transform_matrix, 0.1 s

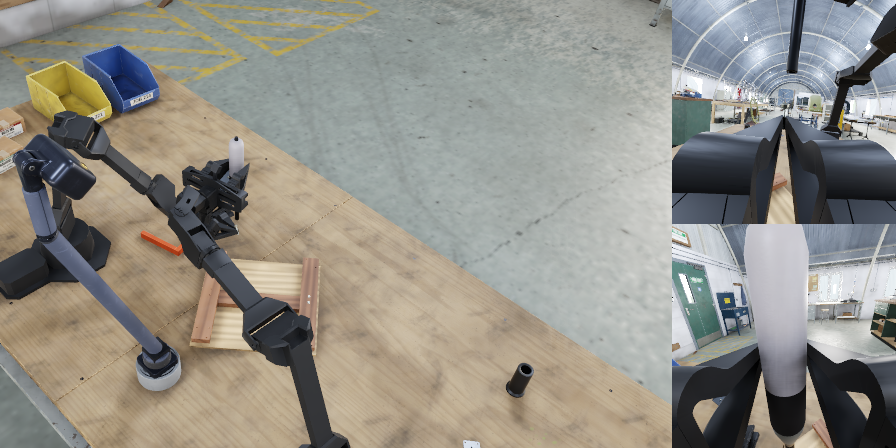R 289 38 449, 98 22 0, 22 -98 0, 32. L 280 46 248, 10 -96 28, -99 -9 4, 2. Camera -453 -778 1339, 59 43 -69, 66 -74 10
right matrix: 0.002 0.217 0.976 0.289 -0.004 -0.976 0.217 0.038 1.000 -0.005 -0.001 0.449; gripper: 0.032
left matrix: 0.016 -0.995 0.100 0.280 0.279 -0.091 -0.956 0.046 0.960 0.043 0.276 0.248; gripper: 0.002

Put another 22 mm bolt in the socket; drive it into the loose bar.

right gripper: 0.022
left matrix: 0.017 -0.996 0.092 0.279 0.284 -0.083 -0.955 0.045 0.959 0.042 0.281 0.260; gripper: 0.000
